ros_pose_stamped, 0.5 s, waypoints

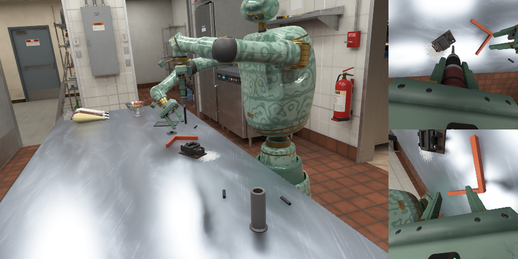R 488 -174 93, -31 60 -73, 66 -42 -63, 52. L 485 2 279, 1 -1 -100, -28 -96 0, 34. Base. Camera 785 1241 480, -25 -93 -28, -96 28 -8
right_pose: {position: {x: 0.4884, y: -0.1737, z: 0.0929}, orientation: {x: -0.842, y: -0.397, z: 0.014, w: 0.365}}
right_gripper: {position: 0.0521}
left_pose: {position: {x: 0.4852, y: 0.0020, z: 0.2793}, orientation: {x: 0.990, y: -0.142, z: 0.007, w: 0.003}}
left_gripper: {position: 0.0336}
base: {forward: 0.0000, left: 0.0000, turn_left: 0.000}

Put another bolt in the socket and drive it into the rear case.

right_pose: {position: {x: 0.4768, y: -0.2955, z: 0.0892}, orientation: {x: -0.971, y: -0.035, z: 0.101, w: 0.212}}
right_gripper: {position: 0.0352}
left_pose: {position: {x: 0.4850, y: 0.0020, z: 0.2803}, orientation: {x: 0.990, y: -0.142, z: 0.007, w: 0.003}}
left_gripper: {position: 0.0236}
